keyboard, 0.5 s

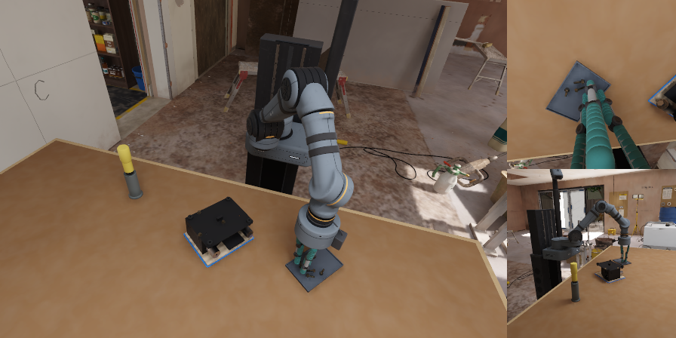R 193 671 419, 0 100 0, -91 0 -41, 21. Base. Camera 704, 5 63 78, 100 -8 0

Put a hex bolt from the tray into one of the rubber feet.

> f9 w1
